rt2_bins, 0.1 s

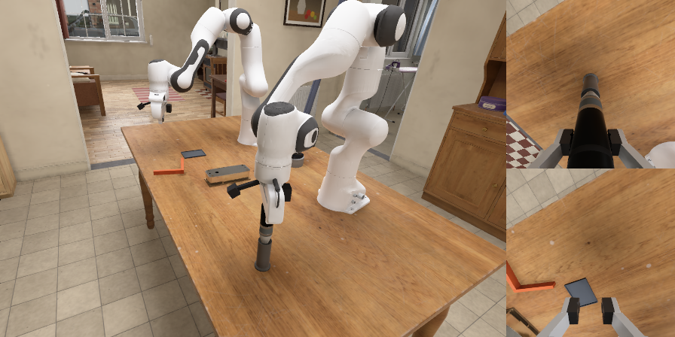R 561 -390 170, 1 0 -100, -42 -91 0, 24. L 511 524 189, 0 1 -100, -42 -91 -1, 37. Camera 879 1028 630, -47 -76 -45, -87 50 6

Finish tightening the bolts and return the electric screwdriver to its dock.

0 128 128 128 128 128 128 178 128 128 126 128 128 128 169
